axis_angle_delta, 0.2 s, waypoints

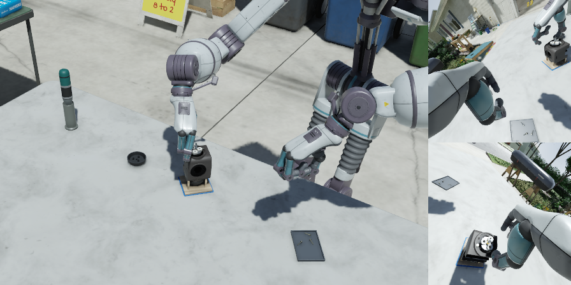R 705 -62 150, 0 0 -100, 64 77 0, 39, tips 22 17 145, 22 100 146, 8 54 92. L 621 298 245, 0 0 -100, -94 34 0, 8, tips 24 -38 133, 26 -78 135, 9 -55 93. Base. Camera 1482 913 1112, -54 -59 -60, -76 64 5

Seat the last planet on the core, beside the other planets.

right position: 0.0 0.1 -0.6; rotation: 0.94 0.23 0.24 0.2; gripper: 4.0; thumb: 0.0 0.0 0.0; index: 0.0 0.0 0.0; middle: 0.0 0.0 0.0
left position: 0.0 0.0 0.0; gripper: 0.8; thumb: 0.0 0.0 0.0; index: 0.0 0.0 0.0; middle: 0.0 0.0 0.0
base: 0.0 0.0 0.0
